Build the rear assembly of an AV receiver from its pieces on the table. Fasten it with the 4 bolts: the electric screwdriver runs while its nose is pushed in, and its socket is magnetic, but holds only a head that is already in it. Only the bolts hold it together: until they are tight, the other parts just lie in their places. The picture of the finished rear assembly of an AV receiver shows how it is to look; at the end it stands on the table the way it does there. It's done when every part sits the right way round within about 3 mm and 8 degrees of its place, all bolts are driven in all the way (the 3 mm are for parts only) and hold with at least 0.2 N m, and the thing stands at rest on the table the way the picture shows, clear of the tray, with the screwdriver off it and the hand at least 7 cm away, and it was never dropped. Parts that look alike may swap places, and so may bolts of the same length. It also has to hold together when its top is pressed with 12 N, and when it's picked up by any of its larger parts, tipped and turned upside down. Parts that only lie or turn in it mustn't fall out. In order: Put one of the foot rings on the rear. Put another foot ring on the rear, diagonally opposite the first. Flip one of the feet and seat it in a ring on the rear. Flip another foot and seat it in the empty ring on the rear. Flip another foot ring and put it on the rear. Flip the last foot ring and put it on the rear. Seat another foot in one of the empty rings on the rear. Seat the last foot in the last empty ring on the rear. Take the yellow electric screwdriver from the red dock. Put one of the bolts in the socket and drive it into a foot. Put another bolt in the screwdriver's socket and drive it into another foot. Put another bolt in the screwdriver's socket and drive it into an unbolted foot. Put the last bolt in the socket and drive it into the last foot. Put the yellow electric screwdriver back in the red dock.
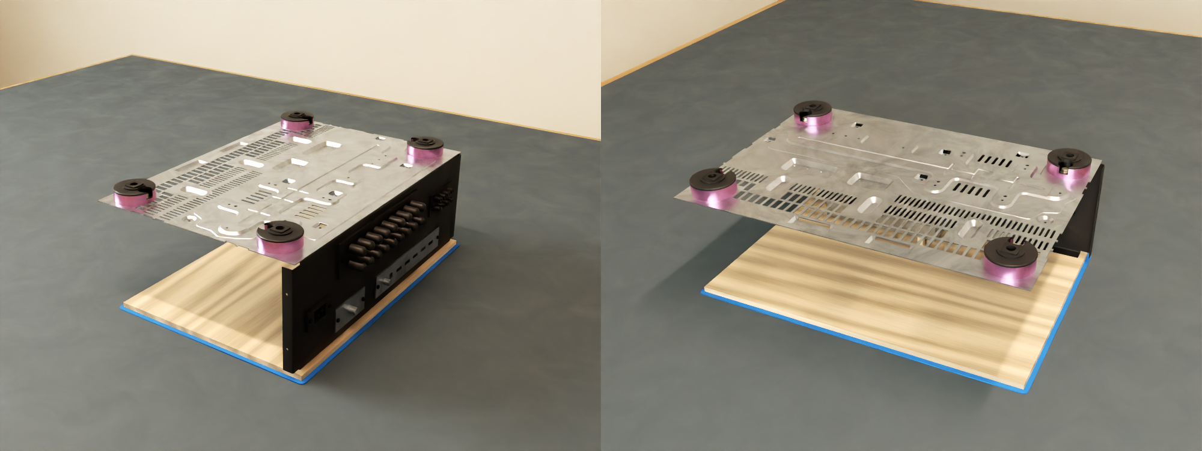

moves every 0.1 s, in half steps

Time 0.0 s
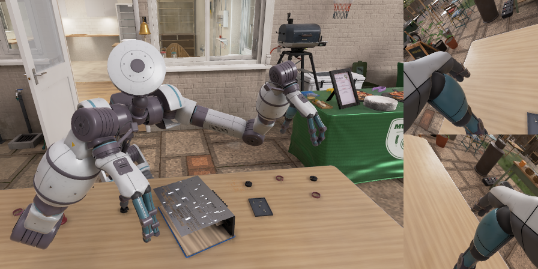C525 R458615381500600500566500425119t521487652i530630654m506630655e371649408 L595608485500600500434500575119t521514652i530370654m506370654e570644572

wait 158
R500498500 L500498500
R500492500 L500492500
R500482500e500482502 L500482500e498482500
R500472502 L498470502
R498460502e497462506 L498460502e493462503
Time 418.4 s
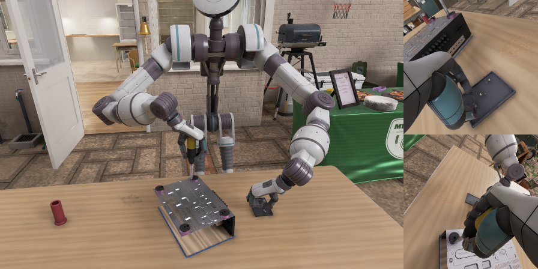C525 R488636496492600502600508495024t521534653i534578654m508580654e383608562 L562689475501600510599500486000t524456633i527429635m509446593e639602553

R497498504
R497498506
R497500504
R498500500
hold
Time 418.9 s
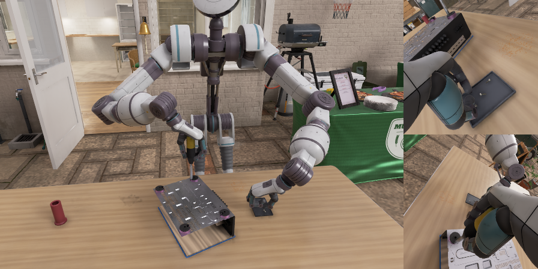C525 R488636497493600501600508495024t521534653i534578654m508580654e382608563 L562689475501600510599500486000t524456633i527429635m509446593e639602553

R499498496
R501500496
R502500498
R504498503
hold
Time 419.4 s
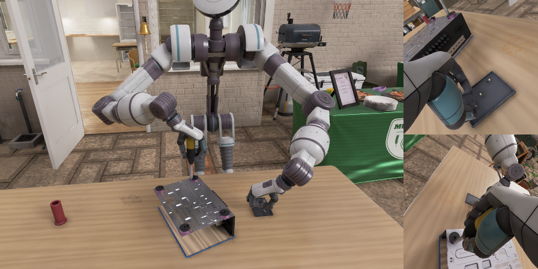C525 R488636496492600502600508495024t521534653i534578654m508580654e383608562 L562689475501600510599500486000t524456633i527429635m509446593e639602553

hold
hold
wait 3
Re489480494
hold
hold
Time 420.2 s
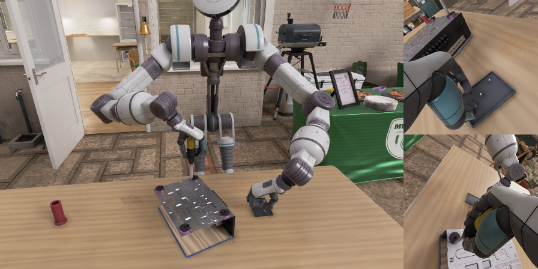C525 R488636496492600501600508495024t521534653i534578654m508580654e381605561 L562689475501600510599500486000t524456633i527429635m509446593e639602553

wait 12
Rt504531489
hold
hold
hold
hold
hold
hold
hold
hold
hold
R500502500
R500504500
R500506502
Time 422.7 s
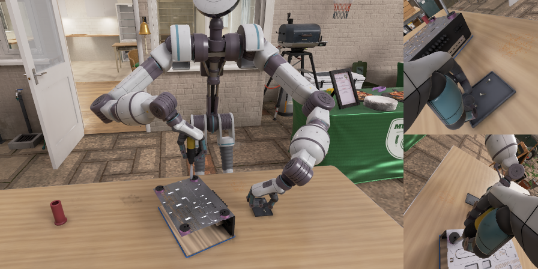C525 R488636496492600502600508495024t521534653i534578654m508580654e381606561 L562689475501600510599500486000t524456633i527429635m509446593e639602553

R500508502
hold
R500506500
R500506500
R500508500
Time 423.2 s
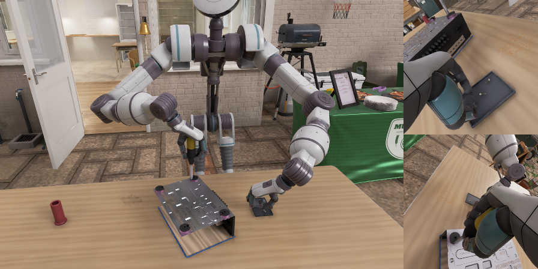C525 R488637496492600501600508495024t521534652i534578654m508580654e381606562 L562689475501600510599500486000t524456633i527429635m509446593e639602553

hold
hold
hold
R500508500
hold
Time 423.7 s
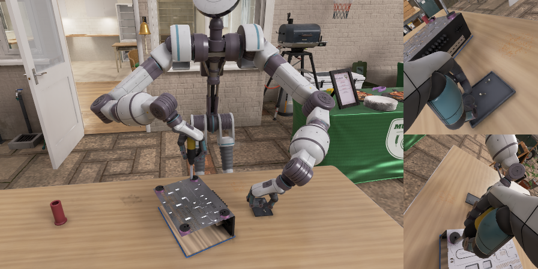C525 R488637496492600501600508495024t521534652i534578654m508580654e381606562 L562689475501600510599500486000t524456633i527429635m509446593e639602553

hold
hold
R498508500
hold
hold
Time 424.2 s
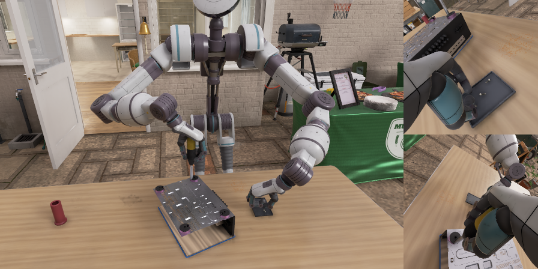C525 R488637496492600501600508495024t521534652i534578654m508580653e381606562 L562689475501600510599500486000t524456633i527429635m509446593e639602553

hold
R500508500
hold
hold
hold
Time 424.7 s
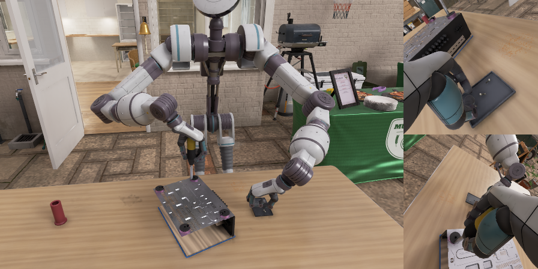C525 R488637496492600501600508495024t521534652i534578654m508580653e381606562 L562689475501600510599500486000t524456633i527429635m509446593e639602553

hold
hold
hold
hold
Re494492497
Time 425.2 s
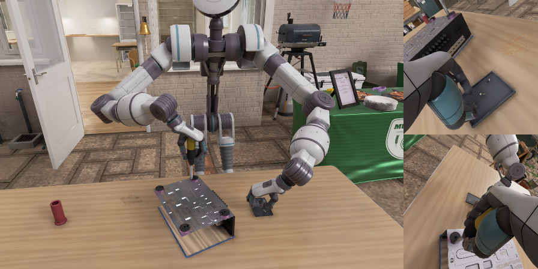C525 R488638496492600501600508495024t521534652i534578654m508580654e381606562 L562689475501600510599500486000t524456633i527429635m509446593e639602553

hold
hold
R500508500
hold
hold
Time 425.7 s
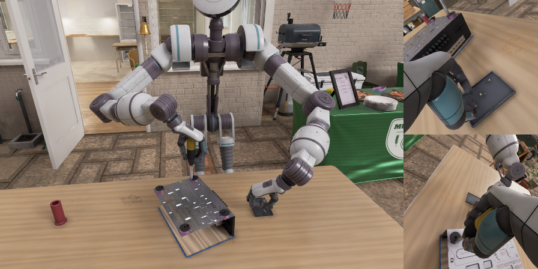C525 R488638496492600501600508495024t521534652i534578654m508580654e380605561 L562689475501600510599500486000t524456633i527429635m509446593e640602553

hold
R500508500
hold
hold
R500510500
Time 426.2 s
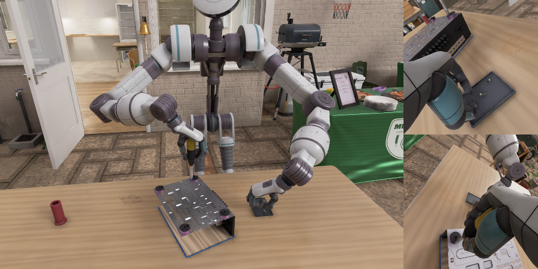C525 R488638496492600501600508495024t521534652i534578654m508580654e380605561 L562689475501600510599500486000t524456633i527429635m509446593e640602553

hold
R500508500
hold
R500508500
hold
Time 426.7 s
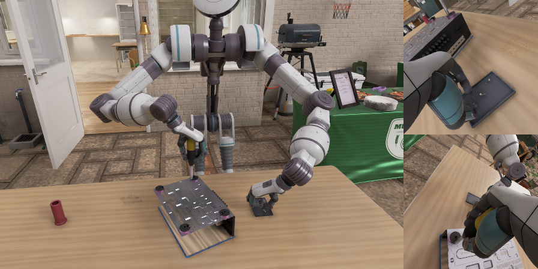C525 R488638496492600501600508495024t520534652i534578654m508580654e380605561 L562689475501600510599500486000t524456633i527429635m509446593e640602553

hold
R500508500t508531490
Rt513532490i498489496m499481493
Ri498487495m499482493
Rm499483493
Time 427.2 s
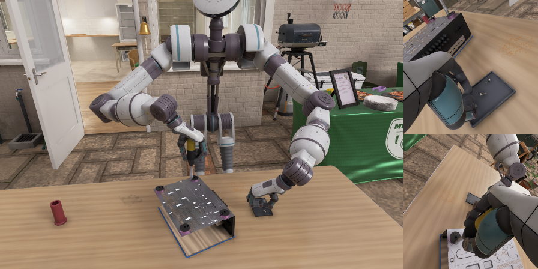C525 R488638496493600501600508495024t521534653i535577654m509579653e381605561 L562689475501600510599500486000t524456633i527429635m509446593e640602553

Ri497486495m499484493
R500508502t505532489
hold
hold
Rm500485494
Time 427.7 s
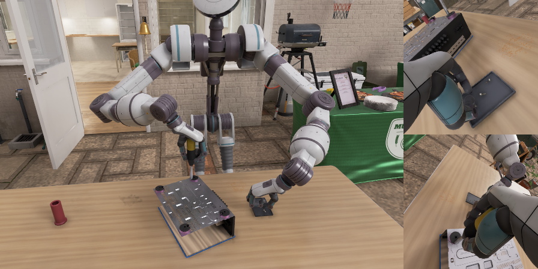C525 R488638496492600501600508495024t521534653i534577654m508579653e380605562 L562689475501600510599500486000t524456633i527429635m509446593e640602553

hold
hold
R500506500
R500502500
R500498500
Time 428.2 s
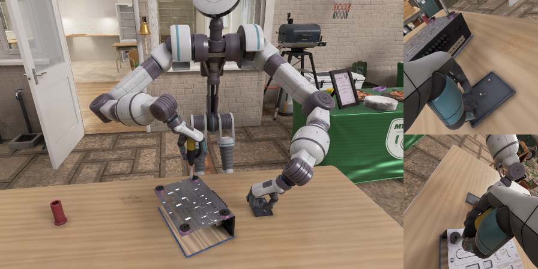C525 R488638496492600501600508495024t521534653i534577654m509579653e380605561 L562689475501600510599500486000t524456633i527429635m509446593e640602553

R500494502
R500490502t504532489
R498484500
R500474500
R500466500m499484493
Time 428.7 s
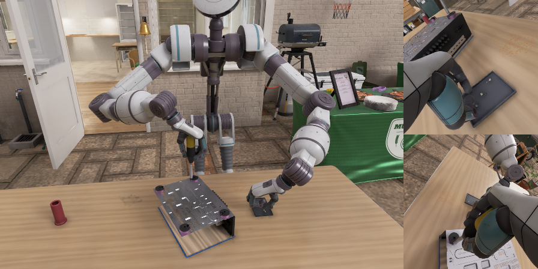C525 R488634496493600501600508495024t521534653i534577654m509580654e380604561 L562688474501600510599500486000t524456633i527429635m509446593e640602552

R500470502
R500474500
hold
R500494500
hold
hold
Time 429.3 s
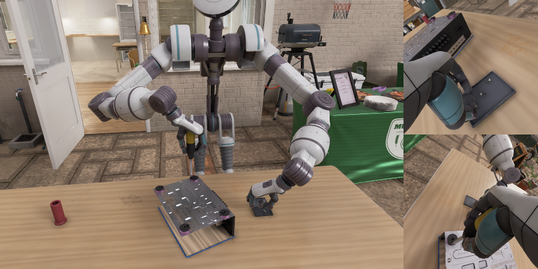C525 R488630496492600502600508495024t521534653i534577654m508580654e380602559 L562689475501600510599500486000t524456633i527429635m509446593e640602553

hold
hold
hold
hold
hold
hold
hold
hold
hold
Rt503532489
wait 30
Ri497485495
hold
hold
hold
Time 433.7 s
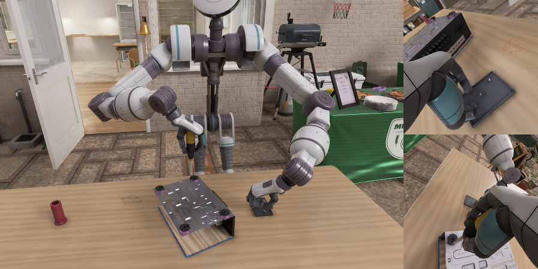C525 R488630496492600502600508495024t521534652i534577654m508580654e380602559 L562689475501600510599500486000t524456633i527429635m509446593e640602553

L502500502
L501504508500504500500
L501508516500508500500e502496500
L502512525500514500500
L503514527500514498500
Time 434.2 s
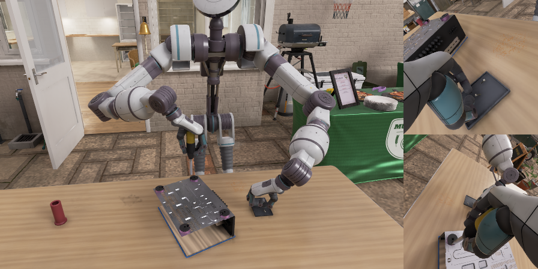C525 R488630496492600502600508495024t521534652i534577654m508580654e380602559 L562690478502600509598500479000t524456633i527429635m509446593e640601553

L501518529502514498500
L500518522502512500500
L501510508
L502506502500502500500
Rt503531489 L500502500
hold
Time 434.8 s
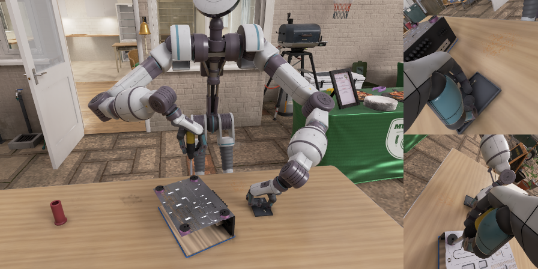C525 R488630496492600502600508495024t521534652i534577654m508580654e380602559 L562694482503599510596500473000t524456633i527429635m509446593e640603554

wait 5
L500504500
L500506500
L500506500
L500506502i499499501
hold
Lt501499500i499500500
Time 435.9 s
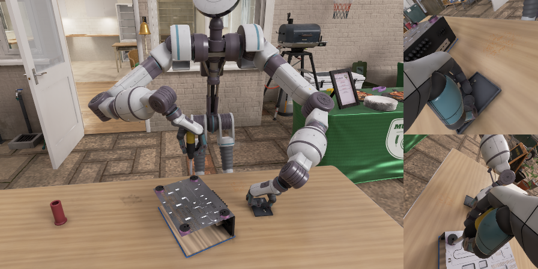C525 R488630497492600502600508495024t521534652i534577654m508580654e380602559 L562694482503599510596500473000t524455633i527429635m509446593e639603554

Lt501497499i501502499m500500498
Lt501495498i501504498m500501496
hold
Lt500497499i500503499m500500496
L502502500t500498500m500500496
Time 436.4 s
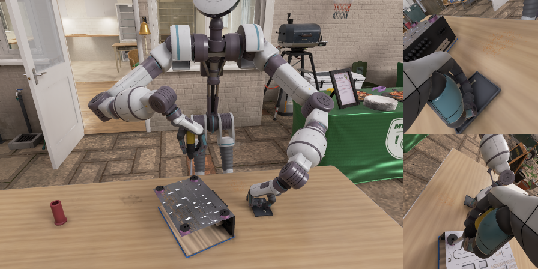C525 R488630496492600502600508495024t521534652i534577654m508580654e380602559 L562694482503599510596500473000t525451631i528433633m509446588e639603554

L502504500m500500496
Lt500500501i500500501m500500496
Lm500500496
L500506500m500499498
hold
